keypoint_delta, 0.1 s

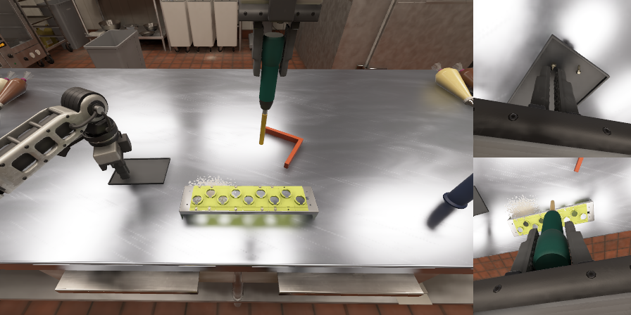R 58 144 364, -1 100 2, 100 1 0, 34. L -306 432 375, 0 100 0, -39 0 92, 8. Base. Head 0 45. Camera 452, 0 71 71, 100 0 0

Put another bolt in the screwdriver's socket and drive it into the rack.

R500499500510500500490500500 L501504500498499504501499496 B500500500
